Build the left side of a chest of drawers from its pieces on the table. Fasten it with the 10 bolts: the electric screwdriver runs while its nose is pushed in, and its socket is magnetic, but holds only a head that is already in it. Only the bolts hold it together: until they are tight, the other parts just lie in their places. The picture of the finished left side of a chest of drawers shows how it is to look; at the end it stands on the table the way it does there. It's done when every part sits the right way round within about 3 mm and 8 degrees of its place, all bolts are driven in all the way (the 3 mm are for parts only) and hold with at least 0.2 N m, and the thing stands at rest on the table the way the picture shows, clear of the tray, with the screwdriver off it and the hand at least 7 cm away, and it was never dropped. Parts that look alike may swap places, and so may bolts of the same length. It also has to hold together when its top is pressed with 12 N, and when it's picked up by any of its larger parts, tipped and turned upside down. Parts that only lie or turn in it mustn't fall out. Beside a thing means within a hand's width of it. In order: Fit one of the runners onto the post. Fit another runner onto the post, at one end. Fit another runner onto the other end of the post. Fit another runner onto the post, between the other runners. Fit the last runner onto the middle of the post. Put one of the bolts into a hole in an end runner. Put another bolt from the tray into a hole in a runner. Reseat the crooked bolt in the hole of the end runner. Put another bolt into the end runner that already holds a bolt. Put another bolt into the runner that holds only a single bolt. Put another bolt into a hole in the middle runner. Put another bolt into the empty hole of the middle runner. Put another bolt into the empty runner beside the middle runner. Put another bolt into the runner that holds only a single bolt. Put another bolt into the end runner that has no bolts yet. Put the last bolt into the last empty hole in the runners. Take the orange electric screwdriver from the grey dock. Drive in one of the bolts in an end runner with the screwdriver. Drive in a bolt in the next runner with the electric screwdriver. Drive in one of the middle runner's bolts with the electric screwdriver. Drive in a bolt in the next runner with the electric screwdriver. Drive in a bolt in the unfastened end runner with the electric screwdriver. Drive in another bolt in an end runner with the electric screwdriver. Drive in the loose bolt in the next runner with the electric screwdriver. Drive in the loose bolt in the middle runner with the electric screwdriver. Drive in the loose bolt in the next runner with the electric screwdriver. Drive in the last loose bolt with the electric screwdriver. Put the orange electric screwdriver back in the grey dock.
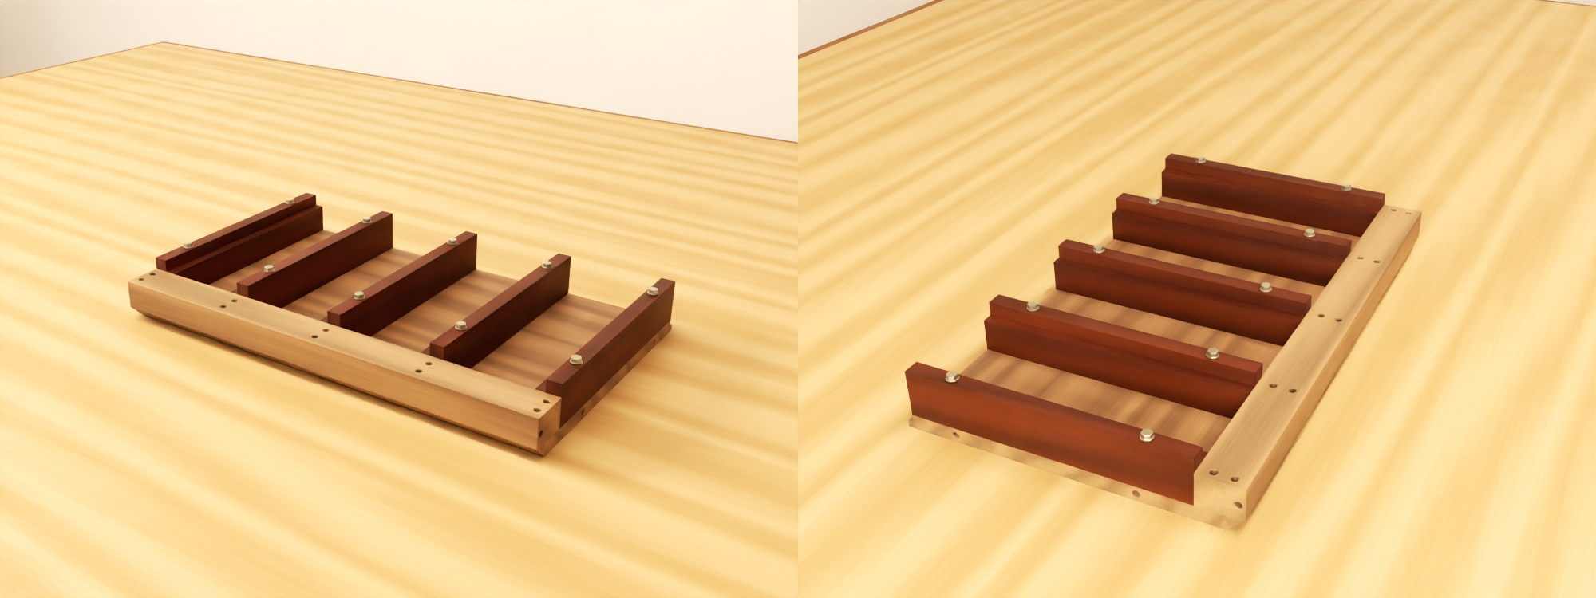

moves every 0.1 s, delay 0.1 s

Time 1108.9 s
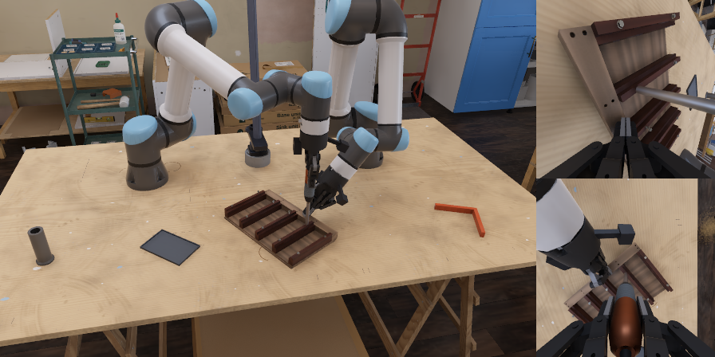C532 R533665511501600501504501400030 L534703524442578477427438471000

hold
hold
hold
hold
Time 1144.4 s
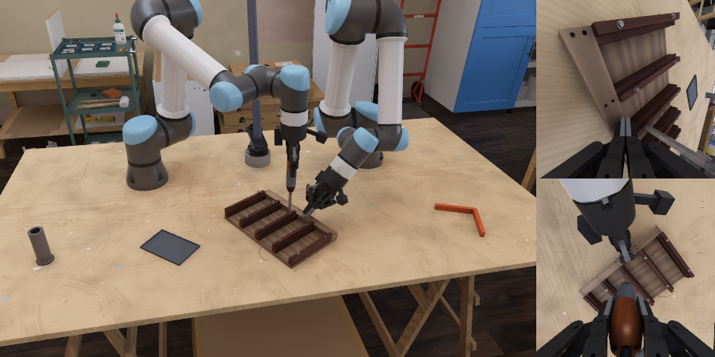C532 R521665525501600500504500400030 L534703524442578477427438471000

R500506500
hold
hold
hold
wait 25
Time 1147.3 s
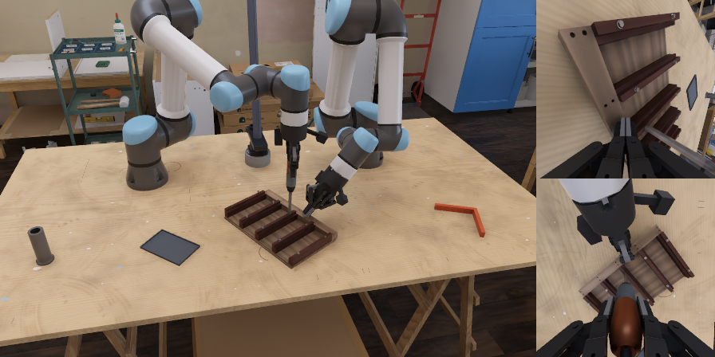C532 R521665525501600500504500400030 L534703524442578477427438471000

hold
hold
hold
hold
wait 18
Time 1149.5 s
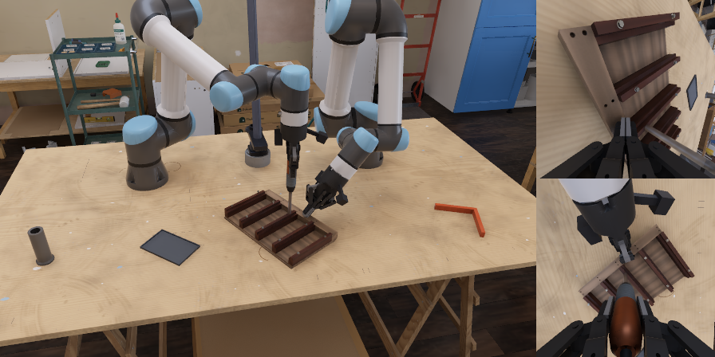C532 R521665525501600500504500400030 L534703524442578477427438471000

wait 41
R499505501
R499503501
R499499501
R499493501
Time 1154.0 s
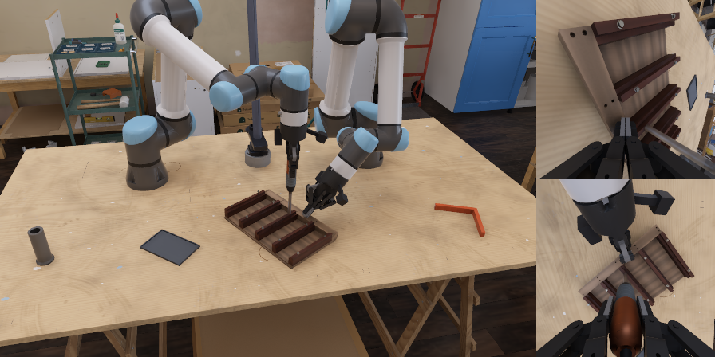C532 R521665525501600500504500400030 L534703524442578477427438471000

R499488504
R497482514
R493480523
R484486532
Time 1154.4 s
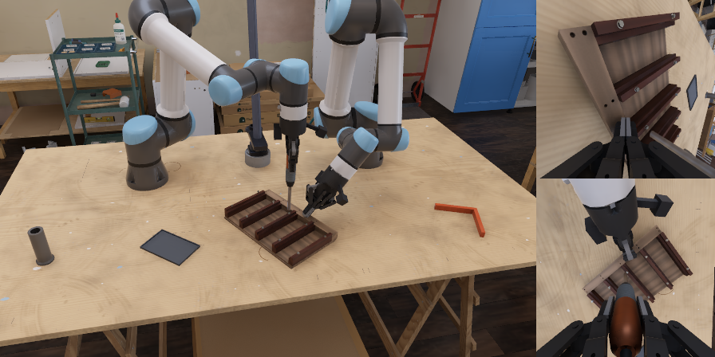C532 R520661527501600500504500400030 L534703524442578477427438471000

R477495532
R475502519
R478506506
R488507500
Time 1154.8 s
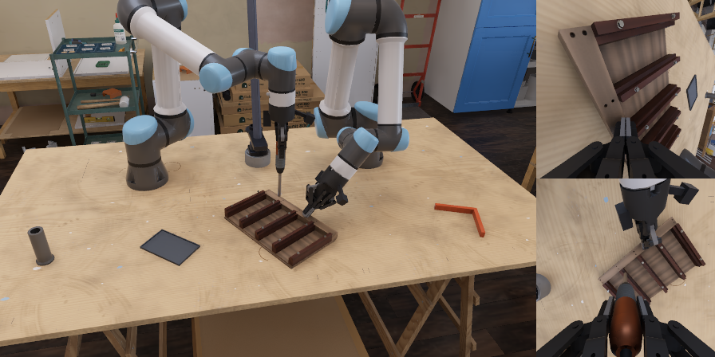C532 R511658539502600500504499400030 L534703524442578477428438471000

R496506499
hold
R500500500
hold
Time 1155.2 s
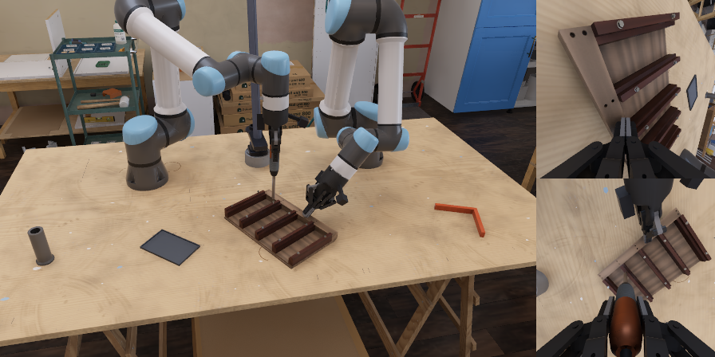C532 R508660539501600500504500400030 L534703524442578477427438471000

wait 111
R500501499
R500504498
R500506499
R501506500
